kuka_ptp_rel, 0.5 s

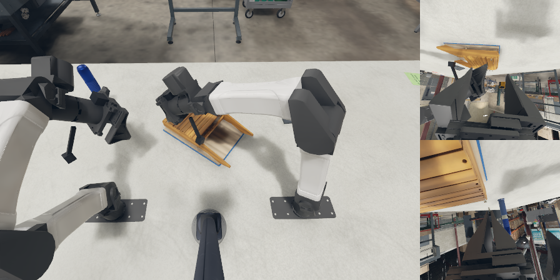R joints 56 20 98 11 89 1, 345 134 866, 43 66 -62, -83 56 2, 6. L joints -5 -37 121 68 59 -47, 247 256 940, 45 -48 -75, 75 66 3, 70. Camera -90 -1 1392, 55 -1 -84, -2 -100 0

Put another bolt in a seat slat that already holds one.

R: PTP_REL {A1 0.01, A2 0.90, A3 2.18, A4 -3.10, A5 0.14, A6 -0.07}
R: GRIP(0.0)
